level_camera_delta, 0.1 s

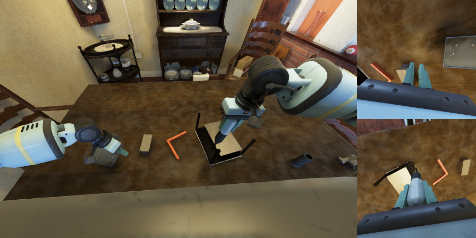R 179 355 257, -12 99 0, -99 -12 -6, 32. L -264 548 247, 30 95 2, -83 26 49, 13. Base. Camera 632, 0 77 64, 100 0 0

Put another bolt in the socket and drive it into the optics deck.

R524500495501500492490 L473511496511546512497 B500500500
